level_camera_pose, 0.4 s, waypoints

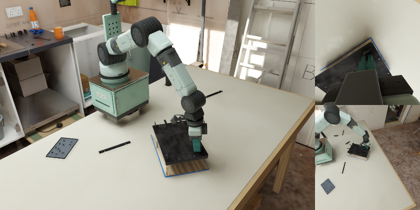R 144 741 922, 10 99 -1, -17 0 -99, 6. Camera 838, -2 50 87, 100 3 0
R536685480510599499483500401006

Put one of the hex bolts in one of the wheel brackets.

R536686480510599499483500401000
